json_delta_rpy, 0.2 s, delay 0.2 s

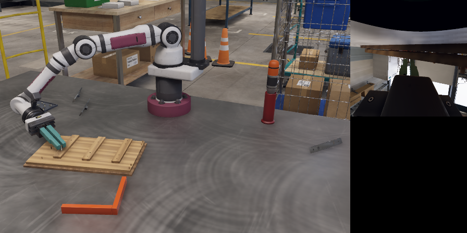R 464 -138 801, 33 91 -26, -94 35 3, 6. Camera 1176 582 1318, -82 -39 -41, -42 91 -1

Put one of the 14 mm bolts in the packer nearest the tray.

{"arm": {"position": {"x": -0.1, "y": 0.1, "z": -1.9}, "grip": 0.00}}
